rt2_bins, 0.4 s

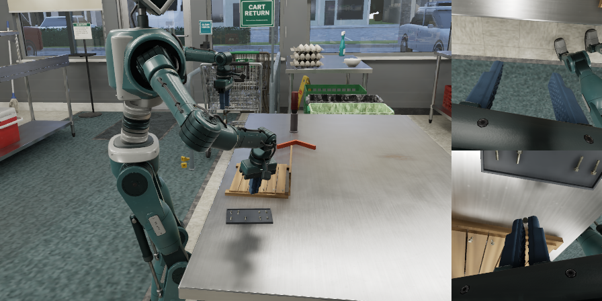R 344 -247 63, -6 33 -94, -98 -19 0, 6. L 373 336 230, 0 0 -100, -50 -86 1, 56. Base. Camera -9 -1483 631, 19 93 -32, 98 -21 -2

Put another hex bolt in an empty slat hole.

0 137 159 131 87 120 165 255 128 128 128 128 128 128 125 128 128 128
